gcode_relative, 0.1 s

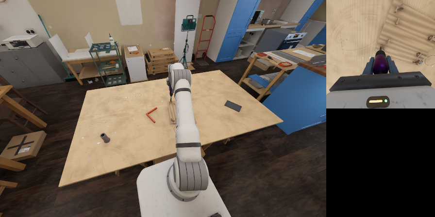R 751 -211 170, 0 -2 -100, -98 -19 0, 35. Base. Head -19 48. Camera -2 125 824, 64 -21 -74, -32 -95 0

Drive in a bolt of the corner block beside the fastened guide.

G91 G1 X0.0 Y0.0 Z0.0 A0.0 B0.0 C0.0 S0.3
